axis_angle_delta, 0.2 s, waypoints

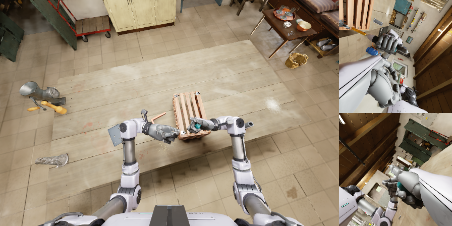R 308 -96 346, -75 64 17, 66 74 9, 0, tips 68 94 79, 21 32 69, 5 29 62, -10 28 59, -27 39 71. L 297 -13 404, -47 -43 77, -4 89 46, 2, tips 16 -34 109, 22 -58 110, 5 -44 74, -11 -40 66, -27 -37 59. Base. Head 0 69. Camera 216 0 869, 36 0 -93, 0 -100 0

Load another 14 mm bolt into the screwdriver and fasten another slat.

right position: 0.1 -0.1 0.1; rotation: 0.10 -0.94 0.31 0.2; gripper: 0.0; thumb: -0.4 0.1 0.0; index: 0.0 0.2 -0.5; middle: 0.0 0.4 -0.3; ring: 0.0 0.3 -0.3; little: 0.0 0.1 -0.3
left position: 0.1 0.0 0.0; rotation: 0.23 -0.78 0.59 0.4; gripper: 0.1; thumb: 0.0 0.0 0.0; index: 0.0 0.0 0.0; middle: 0.0 0.0 0.0; ring: 0.0 0.0 0.0; little: 0.0 0.0 0.0
base: 0.0 0.1 0.0
